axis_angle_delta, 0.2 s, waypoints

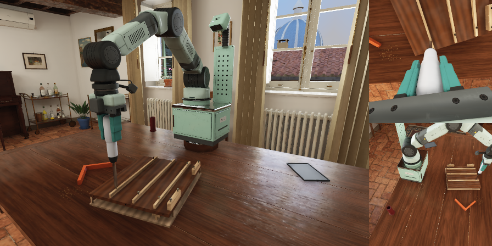R 593 37 228, -1 -1 -100, -11 99 -1, 34. Camera 928 534 406, -80 -55 -24, -57 82 -1

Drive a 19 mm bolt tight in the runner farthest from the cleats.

position: 0.1 0.0 -0.4; rotation: 0.36 -0.93 -0.01 0.7; gripper: 0.0
